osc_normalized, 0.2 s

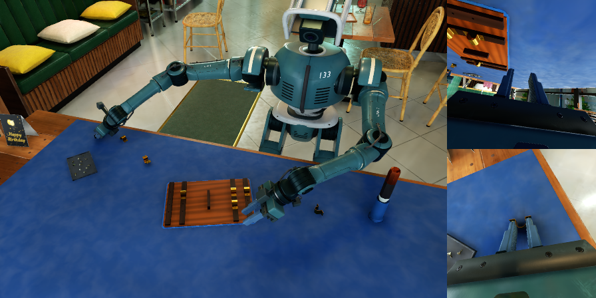R 328 -849 778, -11 -70 -71, -99 15 0, 19. L 639 -84 855, 25 -67 -69, 94 35 0, 30. Base. Camera 1258 72 1663, -72 -26 -64, -32 95 -3

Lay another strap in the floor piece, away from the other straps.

[0.000, 0.000, 0.052, 0.000, 0.000, 0.000, 0.72, 0.000, 0.000, 0.000, 0.000, 0.000, 0.000, 0.46, 0.000, 0.000, 0.000]
